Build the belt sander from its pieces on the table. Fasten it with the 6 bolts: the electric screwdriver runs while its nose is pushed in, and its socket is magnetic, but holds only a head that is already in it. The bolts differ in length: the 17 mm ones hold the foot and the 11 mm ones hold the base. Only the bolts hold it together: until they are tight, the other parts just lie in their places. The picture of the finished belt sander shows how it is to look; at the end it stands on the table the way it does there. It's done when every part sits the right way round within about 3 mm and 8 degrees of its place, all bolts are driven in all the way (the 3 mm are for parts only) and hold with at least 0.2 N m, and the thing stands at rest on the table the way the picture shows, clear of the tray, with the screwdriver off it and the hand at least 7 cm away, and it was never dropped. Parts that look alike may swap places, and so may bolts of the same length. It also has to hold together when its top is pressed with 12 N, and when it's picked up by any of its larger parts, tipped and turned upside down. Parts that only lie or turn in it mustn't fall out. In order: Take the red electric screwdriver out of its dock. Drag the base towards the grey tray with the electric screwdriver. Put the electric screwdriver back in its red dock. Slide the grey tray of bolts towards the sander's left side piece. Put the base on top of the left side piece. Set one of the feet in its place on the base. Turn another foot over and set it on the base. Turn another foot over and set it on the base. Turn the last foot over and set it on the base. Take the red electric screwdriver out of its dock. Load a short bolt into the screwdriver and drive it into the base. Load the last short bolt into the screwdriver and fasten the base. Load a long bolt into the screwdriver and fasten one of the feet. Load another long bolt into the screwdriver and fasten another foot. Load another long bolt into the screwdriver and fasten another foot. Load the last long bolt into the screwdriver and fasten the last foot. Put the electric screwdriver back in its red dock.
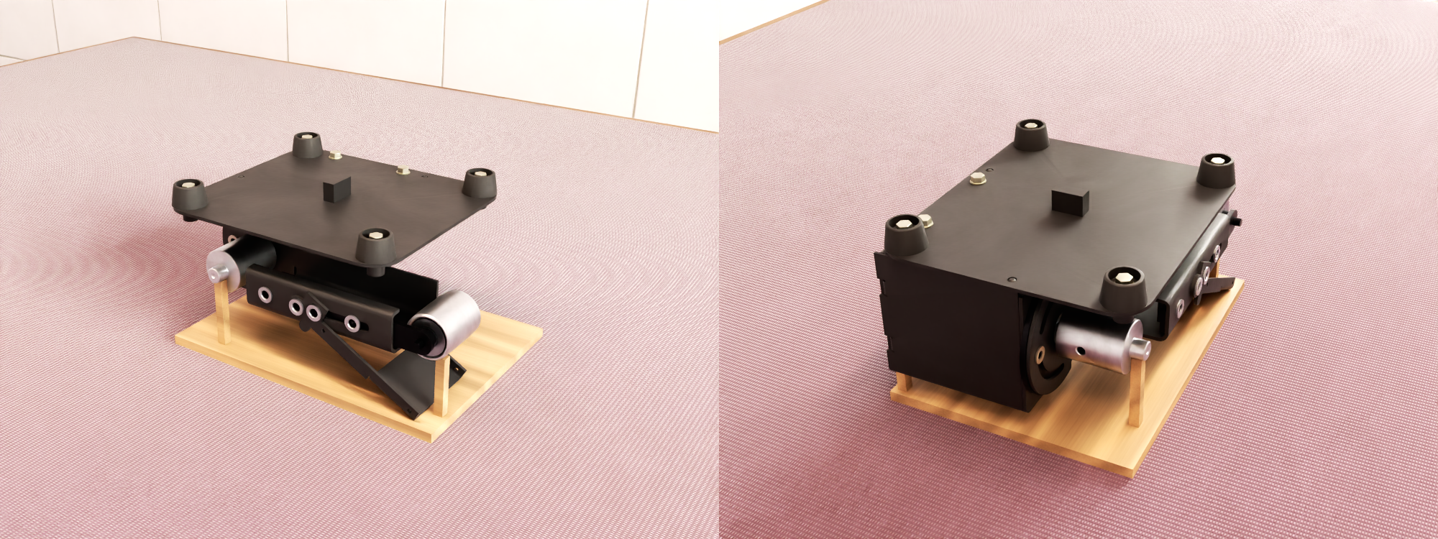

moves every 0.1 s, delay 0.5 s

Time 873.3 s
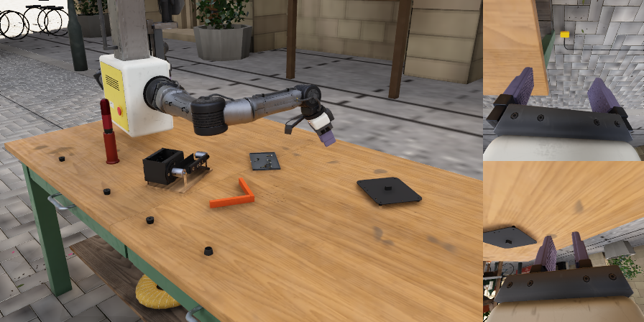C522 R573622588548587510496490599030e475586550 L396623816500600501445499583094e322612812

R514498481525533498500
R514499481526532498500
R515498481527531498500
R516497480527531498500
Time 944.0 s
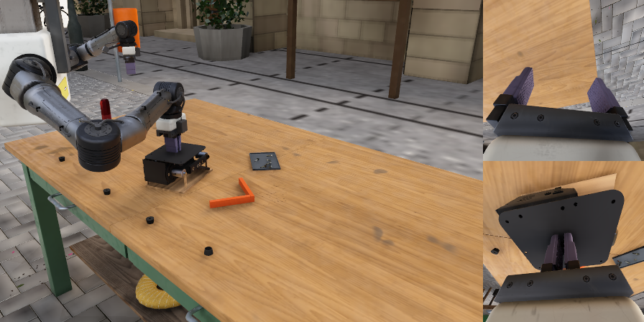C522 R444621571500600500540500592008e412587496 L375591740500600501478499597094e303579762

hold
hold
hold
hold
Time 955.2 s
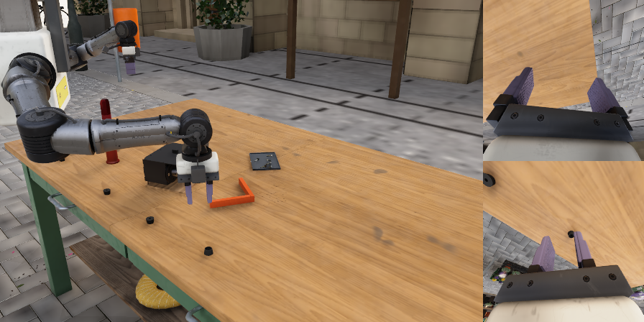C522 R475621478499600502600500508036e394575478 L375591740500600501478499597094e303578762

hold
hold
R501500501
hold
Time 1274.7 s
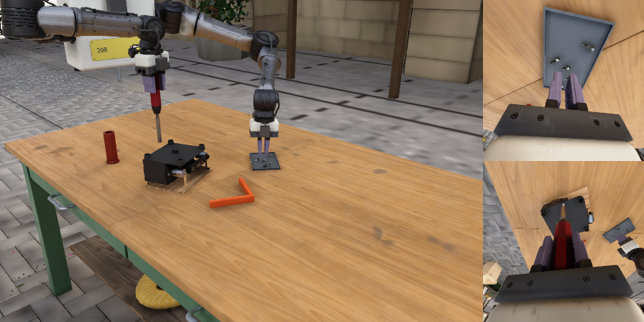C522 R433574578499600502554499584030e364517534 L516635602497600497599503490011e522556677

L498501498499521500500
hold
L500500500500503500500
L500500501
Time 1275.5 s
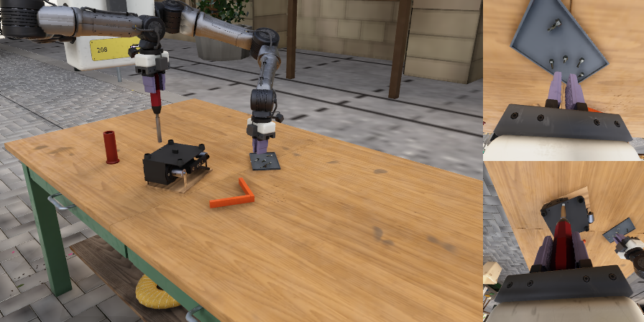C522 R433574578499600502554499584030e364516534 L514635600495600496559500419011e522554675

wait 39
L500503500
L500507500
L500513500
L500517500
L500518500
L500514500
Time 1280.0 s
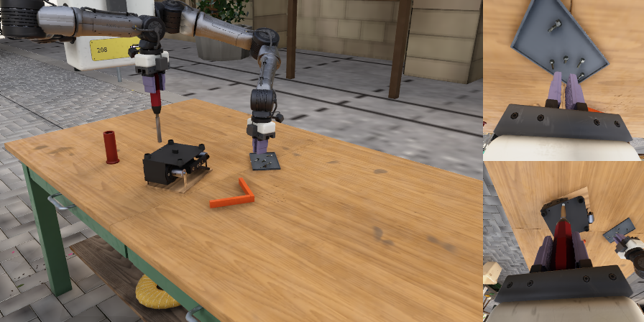C522 R433574578499600502554499584030e364516534 L514635601495600496559500419011e522555676

L500508499
L500505499
L500503499
L500502499
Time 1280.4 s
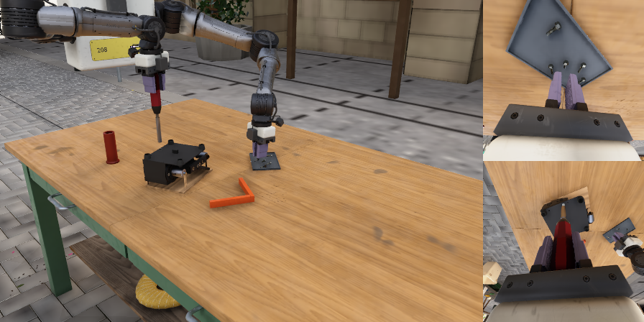C522 R433574578499600502554499584030e364516534 L514641601495600496559500419011e521558674

L500501500
hold
hold
hold
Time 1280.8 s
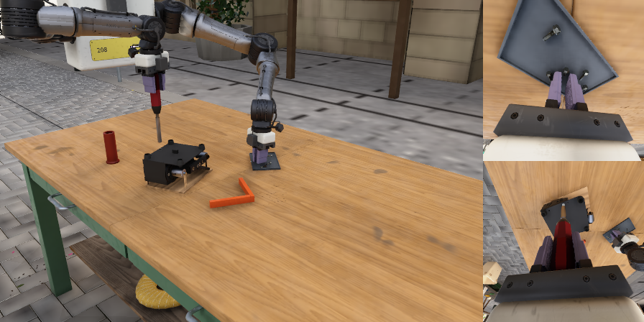C522 R433574578499600502554499584030e364516534 L514644601495600496559500419011e520559673

hold
hold
hold
hold
hold
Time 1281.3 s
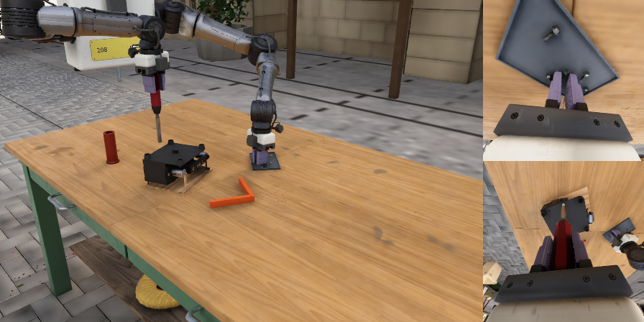C522 R433574578499600502554499584030e364516534 L514645601495600496559500419011e520560673

hold
hold
hold
hold
hold
hold
L500500500500500500489
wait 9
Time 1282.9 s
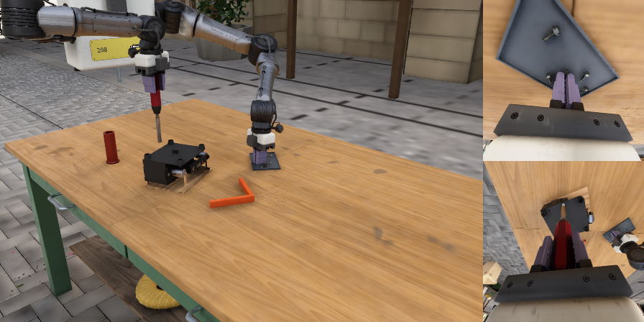C522 R433574578499600502554499584030e364516534 L514645601495600496559500419003e520560673

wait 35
R500498498 L500499500
R499494492 L500494500
R498488483 L500486500499501500500
R497481470 L499476498498504500500
R496475460e478487497 L496469495495509500500
R497472457 L489463489490519500500
R501470458 L481463484485528500500e506484512
R508470460 L476467480481533499500
R516469463 L473474477479535497500
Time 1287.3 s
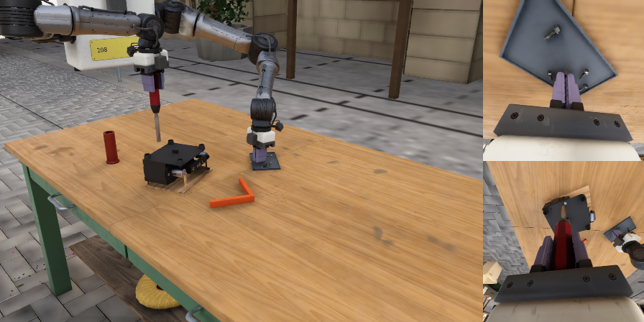C522 R433571573499600502554499584030e360515533 L513641601495600495558499418003e521557675

R525469468 L472478475478535495500
R533468474 L472480475478534492500
R540470483 L474482476477533490500
R544474491e543487518 L475483477476532488500e500499498
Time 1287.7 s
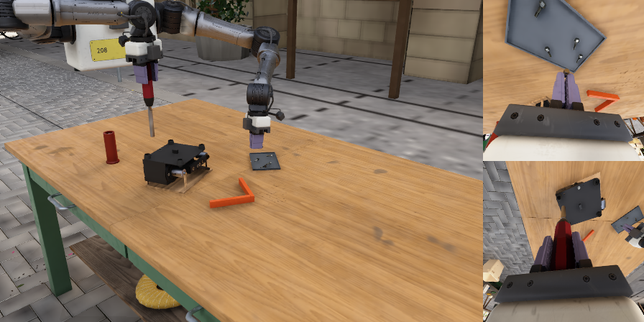C522 R432560556499600502554499584030e354510532 L508626596492598481531485406003e523551680

R545481498 L475485477476531486500
R541489501 L475486477475530484500
R529500503 L475487477475528483500
R515507503 L475487477475526481500
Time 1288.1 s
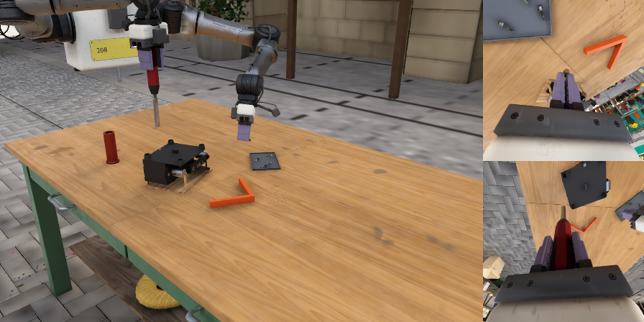C522 R443547544499600502554499584030e364506536 L497618586486590458482456412003e523551680

R506508502 L474487476474524479500
R502505500 L474488474473523477500
R500503500 L474488472473521476500
L473487469474518475500
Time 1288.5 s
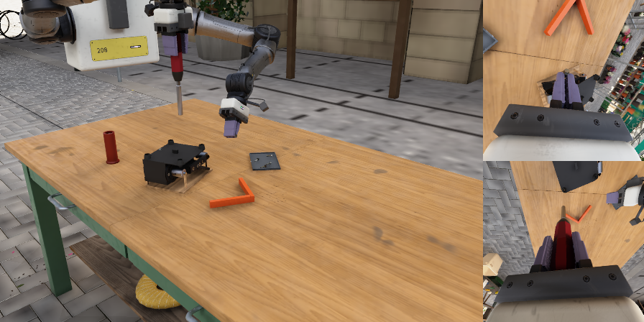C522 R459541542499600502554499584030e377503542 L488612577481577439443441443003e523552678

L472487464474516475500
L474489461475513476500
L480492464481509482500
L487495472489505489500
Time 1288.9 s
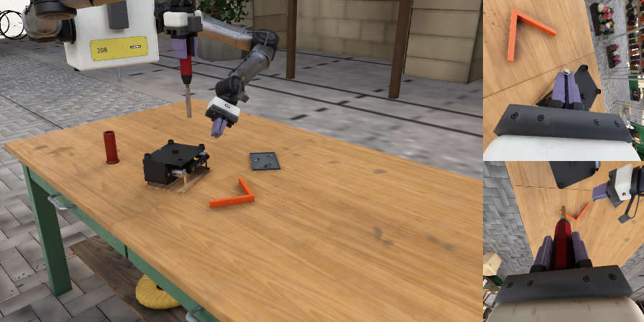C522 R463544543499600502554499584030e381505544 L477606566475555421411454496003e520559673

L494497483495502495500
L498499491
L500501496
L500500497500500500500
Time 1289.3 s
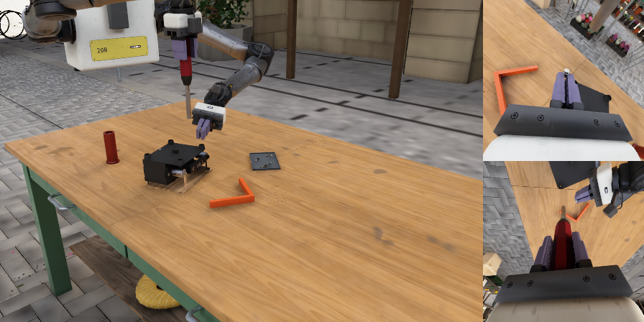C522 R462544543499600502554499584030e381505544 L466602551473535410404492526003e513570663

hold
hold
hold
hold
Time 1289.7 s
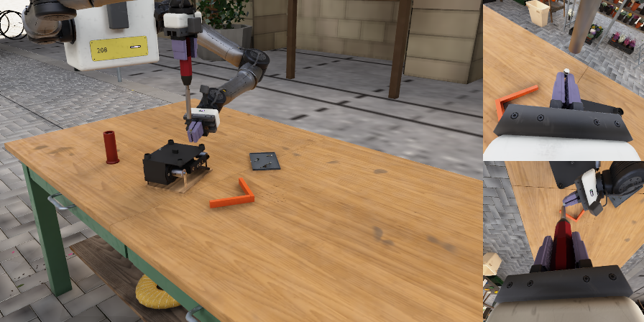C522 R463544543499600502554499584030e381505544 L463601544472530409404500529003e511571659

L500500500
hold
hold
hold
hold
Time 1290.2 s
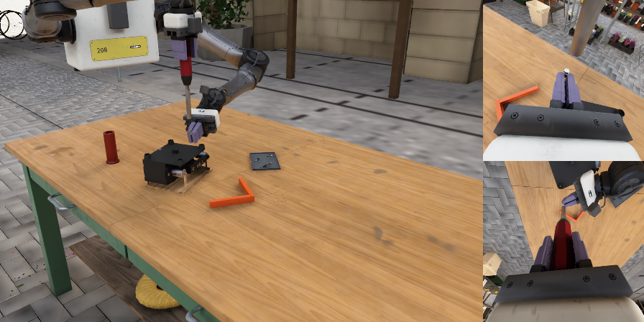C522 R463544543499600502554499584030e381505544 L463601544472530409404500529003e510571658

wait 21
R500502500
R501505499
R501509498
R500511498
R500511499
R501509499
R501506499
hold
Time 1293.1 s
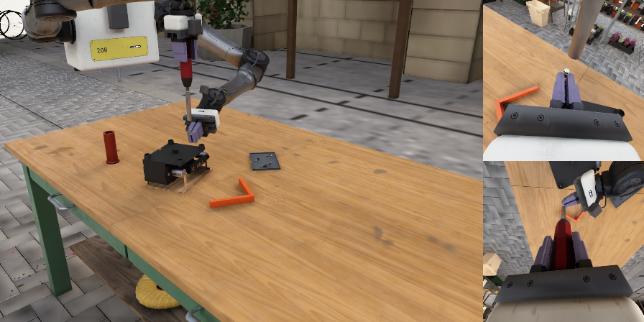C522 R463546543499600502554499584030e381507543 L463601544472530409404500529003e510571658

R500501500 L500499500
hold
R500501500
hold
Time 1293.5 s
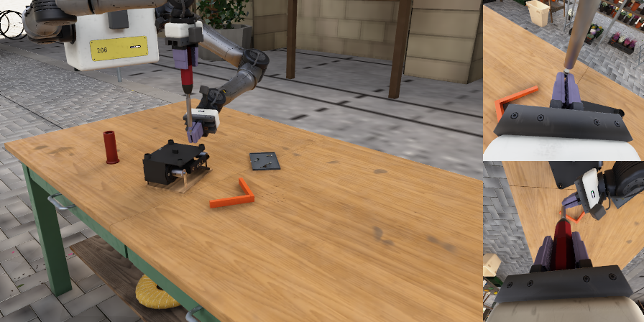C522 R463551543499600502554499584030e381509543 L463601544472530409404500529003e510571658

R500500500
hold
hold
hold
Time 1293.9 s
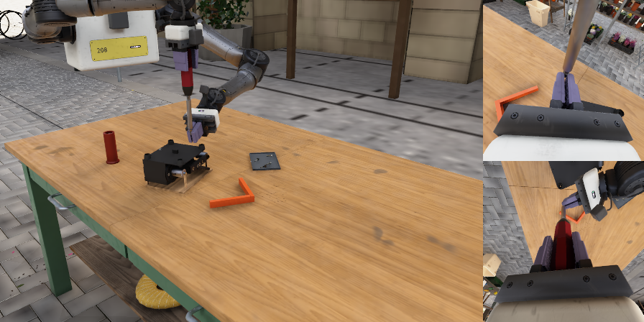C522 R463551543499600502554499584030e381509543 L463601544472530409404500529003e511571658

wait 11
R500500500
Re500497501
R500501500
R500500500
hold
R500500500
R500500500
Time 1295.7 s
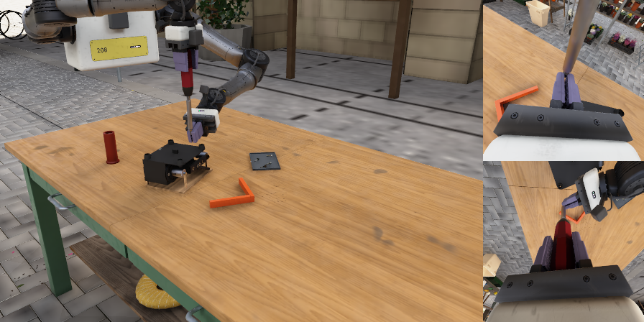C522 R463552543499600502554499584030e381509543 L463601544472530409404500529003e511571658

R500501500
hold
hold
hold
hold
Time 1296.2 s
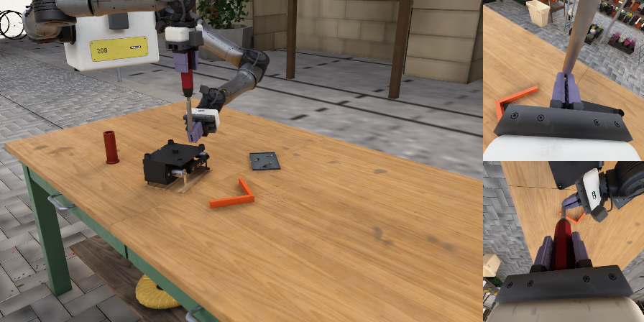C522 R463552543499600502554499584030e381509543 L463601544472530409404500529003e511571658

hold
hold
hold
hold
hold
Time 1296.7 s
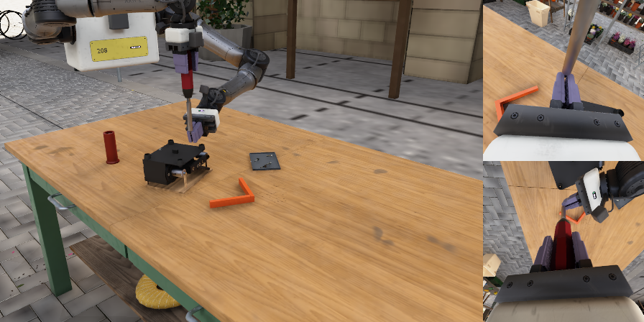C522 R463553543500600501554499584030e381509543 L463600544472530409404500529003e511571658

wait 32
L500501500500500500514
L500501500500500500506
hold
hold
hold
hold
hold
hold
hold
hold
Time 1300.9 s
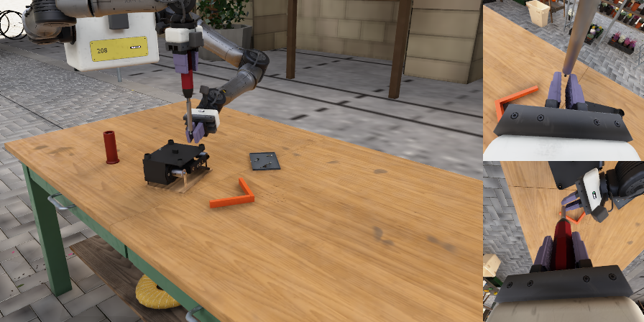C522 R463553543499600502554499584030e381509543 L463601544472530409404500529010e511571658

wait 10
R500497500
R500495500
R500492500
R501490500
R500487500
R499486501
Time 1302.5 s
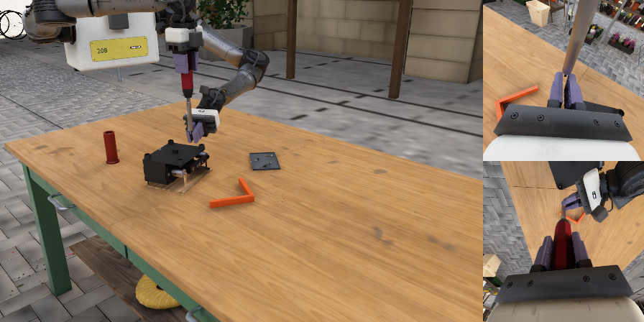C522 R463553543499600502554499584030e381509543 L463601544472530409404500529008e511571658

R490487506500497500500
R479490513500493500500 L500500500
R468498519500489500500e470494487 L501501504
R462509523500486500500 L502501510
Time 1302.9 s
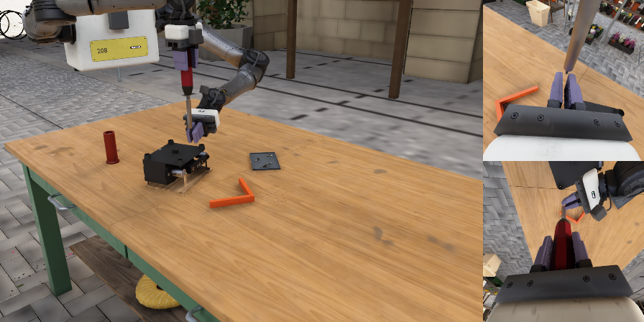C522 R463550543499600502554499584030e381508543 L463601544472530409404500529008e511571658

R460519526500484500500 L505502517
R461525527501483501500 L508503523502499501503
R462529527501482501500e472512488 L513505531506498504500
R463532525501483500500 L519507538512496509500e517482531
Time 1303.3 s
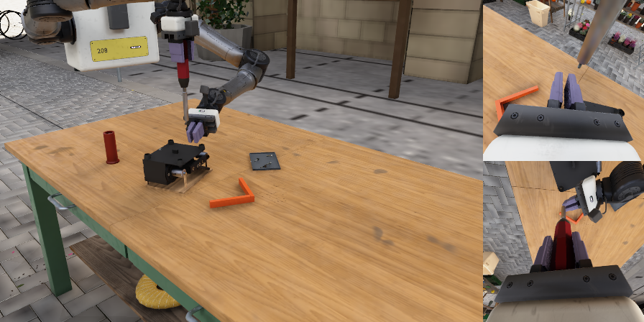C522 R457545546500600501549499587030e374505540 L463601544472530409404500529008e511571659

R467534522500485500500 L526510543518493513500
R474536518500488501500 L529512544524490516500
R484530512500491501500 L533512543528487518500
R492522505 L535513541530484518500
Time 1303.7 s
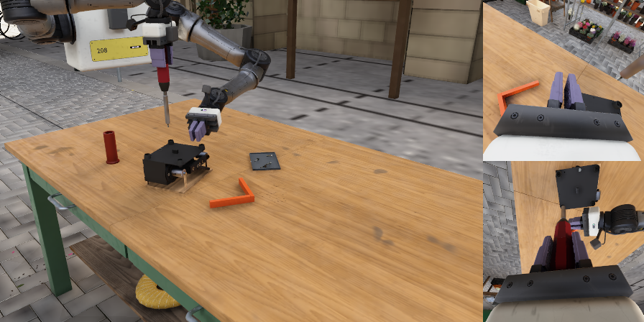C522 R441554557499600501528499596030e361509534 L465602552473532409404499528008e514570667

R497513501e498504499 L536513539530482518500
R499506500 L536513537531479516500e508463511
R500503500 L537513535531477514500
R500501500 L536513534531475512500
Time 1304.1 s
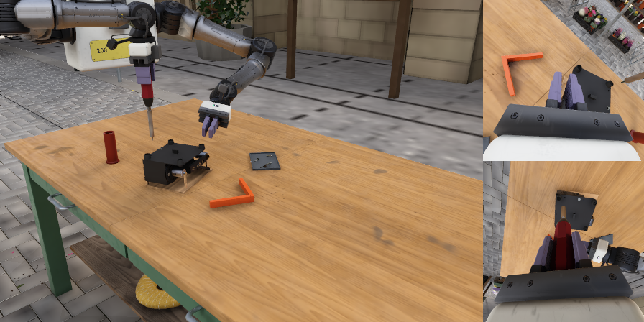C522 R428568565499600501508499600030e354516531 L475606570474550417404474514011e522555679

R500501500 L535514535530474510500
R500501500 L535515536529472508500
L536518536528472505500
L536522534527471503500e500496497
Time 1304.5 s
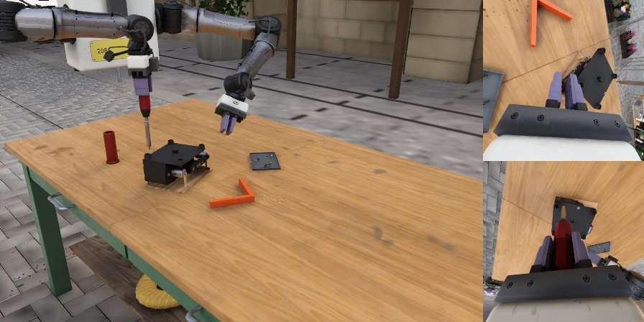C522 R427573566499600501506499600030e354518531 L490611586479575438416454473011e526540684

L534527531525472501500
L531533528522475499500
L523534522517480497500
L514529515512486497500
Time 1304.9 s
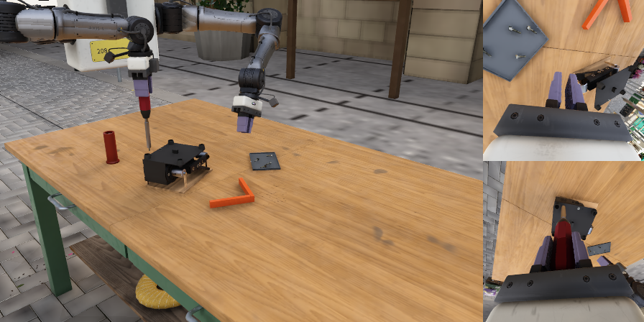C522 R427574566499600501506499600030e354518531 L504617601485593466441464428011e526537688

L507518506506493498500
hold
L501501500
L500500500501500500500
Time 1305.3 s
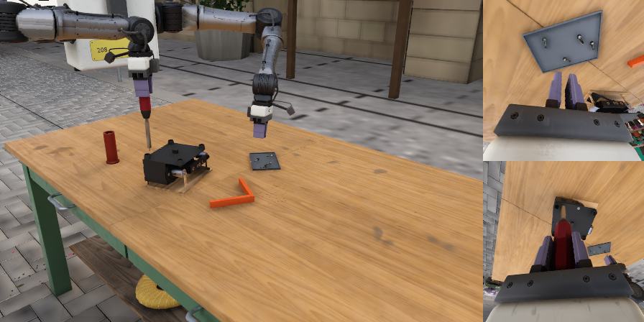C522 R427574566499600501506499600030e354518531 L516627612491599490470488405011e526538685

hold
L500500499500500500500
hold
hold
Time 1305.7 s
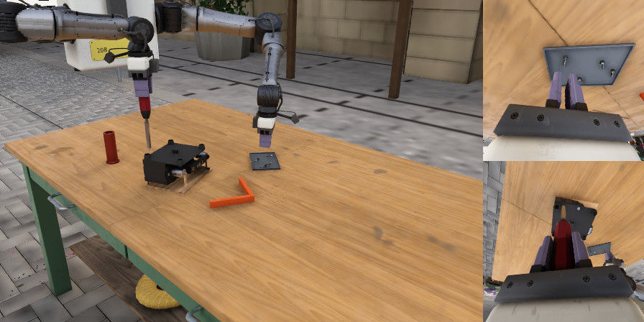C522 R427574566499600501506499600030e354518531 L519635616494600500483499401011e525541682

hold
R500499500500499500500
hold
hold
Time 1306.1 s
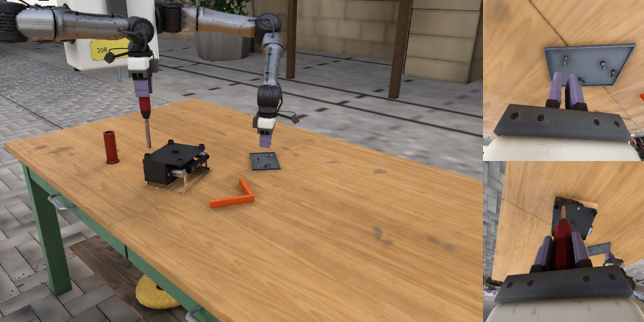C522 R427574566499600501506499600030e354518531 L519635616494600501483500401011e525542681

hold
hold
hold
hold
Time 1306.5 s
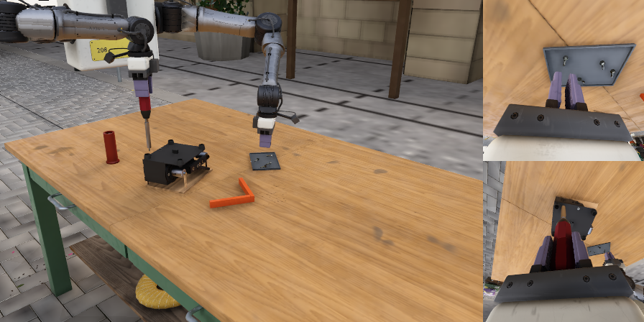C522 R427574566499600501505499600030e354518531 L519635616494600501483500401011e525542681

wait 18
R500500499
R501502499
R501504498
R501504498
R501503498
R501502499
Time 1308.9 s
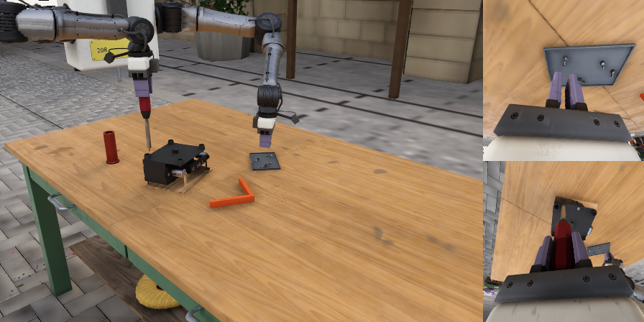C522 R427574566499600501505499600030e354518531 L519635616494600501483500401011e525542681

R501501500
R500501500
R500500500
R500500500
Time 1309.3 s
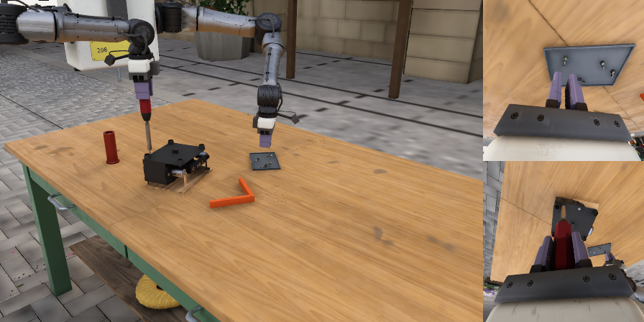C522 R427576565499600501505499600030e354519531 L519635616494600501483500401011e525542681

hold
R500500501
hold
hold
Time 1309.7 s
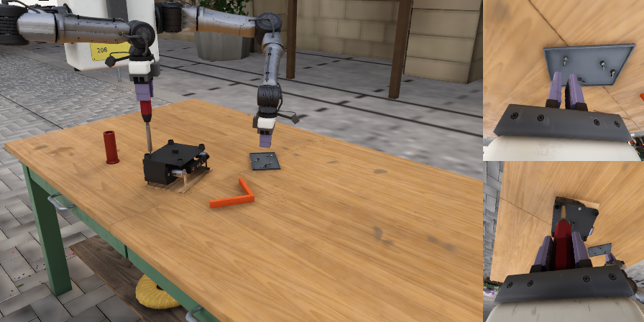C522 R428577565499600501505499600030e354520531 L519635616494600501483500401011e525542681

hold
hold
hold
hold
hold
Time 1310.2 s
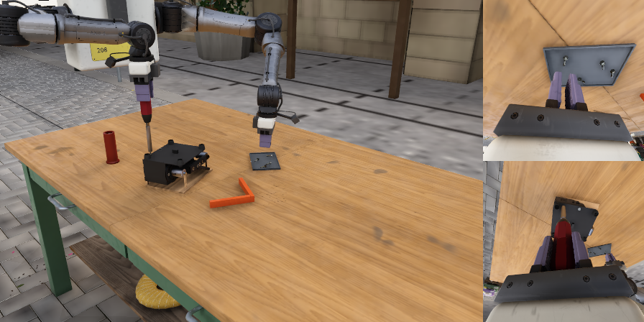C522 R428577566499600501505499600030e355520531 L519635616494600501483500401011e525542681

hold
hold
R500500499
hold
hold
R500500500
R500501500
R500501500
R500499500
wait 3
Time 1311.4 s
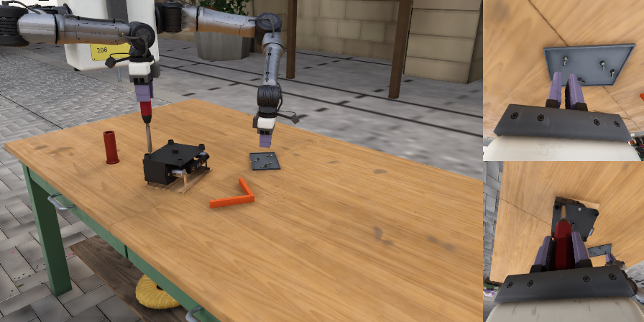C522 R428578565499600501505499600030e354520531 L519635616494600501483500401011e525542681

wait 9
R500500500
hold
hold
R500500501
hold
hold
hold
R500500499
hold
R500500500
hold
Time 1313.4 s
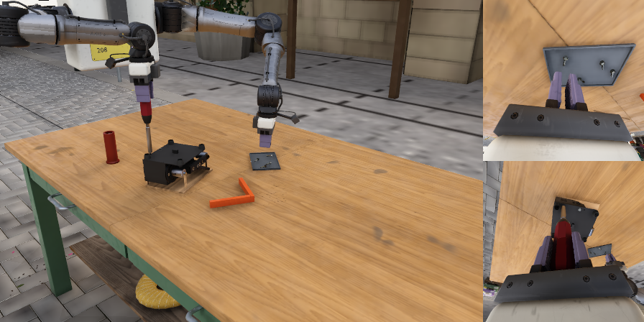C522 R428578566499600501505499600030e355521531 L519635616494600501483500401011e525542681

hold
hold
hold
hold
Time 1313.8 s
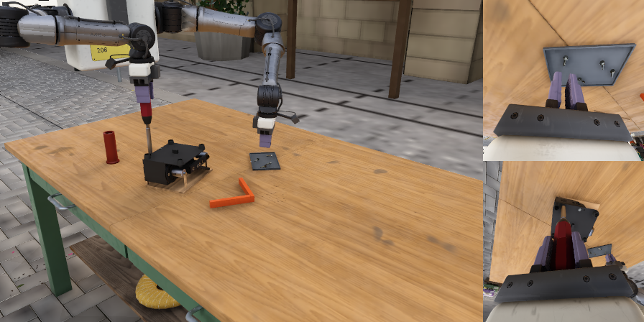C522 R427579566499600501505499600030e355521531 L519635616494600501483500401011e525542681

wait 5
R501500499
R501501499
R501502500
R500501500
R500500500
hold
hold
hold
hold
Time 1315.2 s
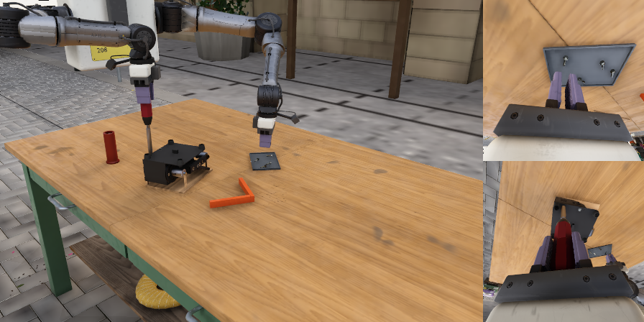C522 R428579566498600501505499600030e355521531 L519635616494600501483500401011e525542681

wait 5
R500500500
hold
R500501499
R500502499
R500503499
R500504500
R500504500
R500504500
hold
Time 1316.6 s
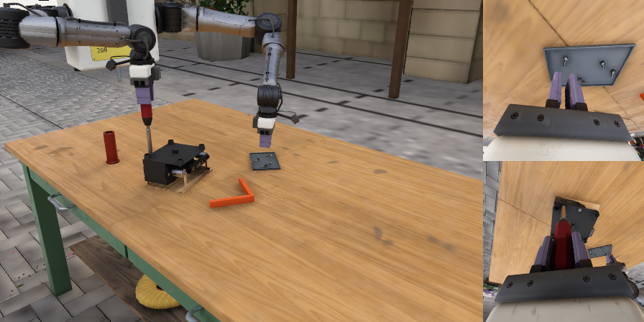C522 R428580566498600501505499600030e355522531 L519635616494600501483500401011e525541681

hold
R500504500
hold
hold
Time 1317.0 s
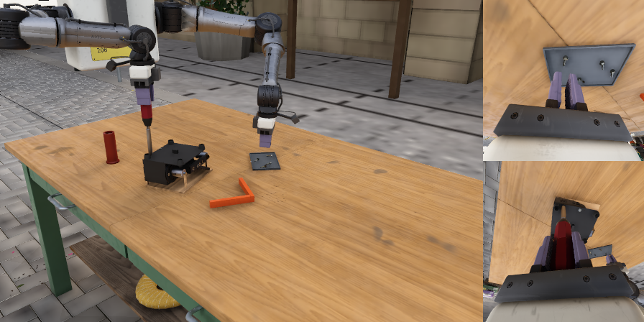C522 R428580565498600501505499600030e355522531 L519635616494600501483500401011e525542681

hold
hold
hold
R500504500
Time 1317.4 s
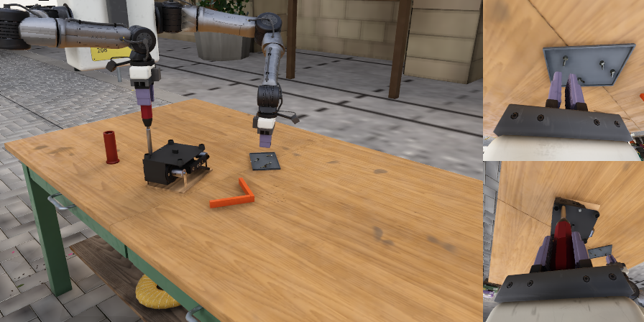C522 R428580565498600501505499600030e355522531 L519635616494600501483500401011e525542681

hold
hold
R500503501
hold
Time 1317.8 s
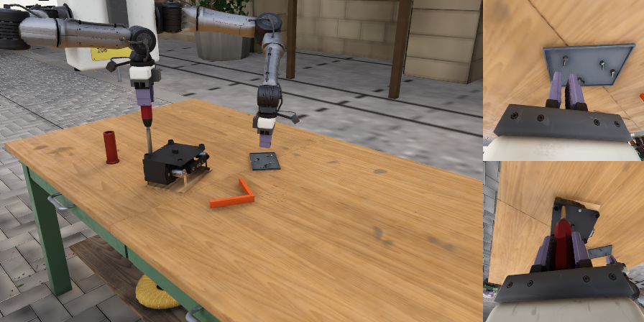C522 R428581565498600501505499600030e355522531 L519635616494600501483500401011e525542681

R500503500
hold
R500504500
R500504500
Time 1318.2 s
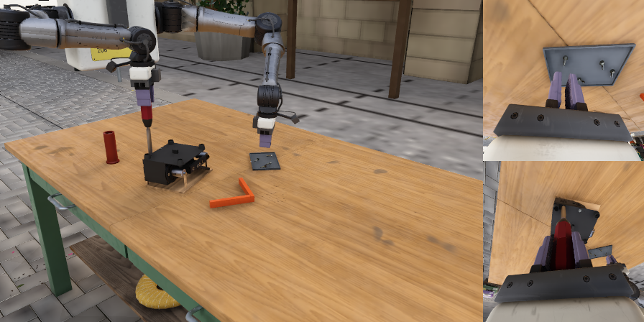C522 R428581566498600501505499600030e355522531 L519635616494600501483500401011e525542681

R500504500
hold
R500504500
hold
